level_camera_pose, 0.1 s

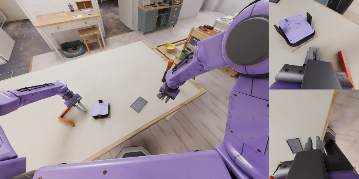R 195 541 320, 0 100 1, 77 0 -64, 16. L -347 627 280, 58 69 -43, -60 0 -80, 12. Base. Camera 652, 0 80 59, 100 0 0
R549635330500600501577500436016 L413657320558569457440500420012 B500500500

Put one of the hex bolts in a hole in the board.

L413658320558570457440500420012
